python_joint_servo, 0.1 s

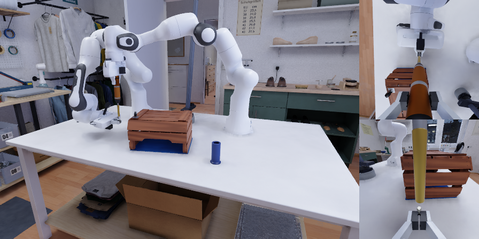R joints -19 31 3 138 63 88 11, 419 -270 96, -17 98 -11, 98 17 0, 2. L joints 56 31 6 76 -3 72 -15, 417 -262 327, 1 -3 -100, -97 -23 -1, 31. Camera 1372 523 468, -88 -38 -29, -39 92 -1
right.servo_j([-0.325, 0.536, 0.048, 2.401, 1.096, 1.531, 0.198])
right.gripper.move(0.002)
left.servo_j([0.972, 0.537, 0.103, 1.329, -0.052, 1.249, -0.262])
left.gripper.move(0.031)

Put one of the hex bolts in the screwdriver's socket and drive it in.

right.gripper.move(0.003)
left.servo_j([0.973, 0.538, 0.103, 1.328, -0.052, 1.250, -0.262])
left.gripper.move(0.000)
